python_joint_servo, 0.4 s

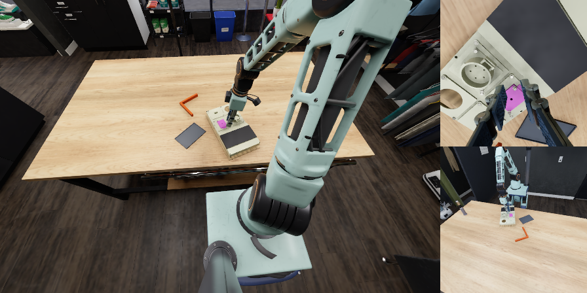R joints 23 29 26 117 -5 35 -77, 465 37 851, 3 17 -98, -99 16 0, 26. Torso joints 308. Base. Camera -14 129 1427, 50 -5 -87, -9 -100 0
arm.servo_j([0.409, 0.510, 0.459, 2.042, -0.082, 0.607, -1.351])
arm.gripper.move(0.026)
torso.move(0.308)
base.move(0.000, 0.000, 0.000)

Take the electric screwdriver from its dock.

arm.servo_j([0.419, 0.495, 0.465, 2.041, -0.075, 0.622, -1.355])
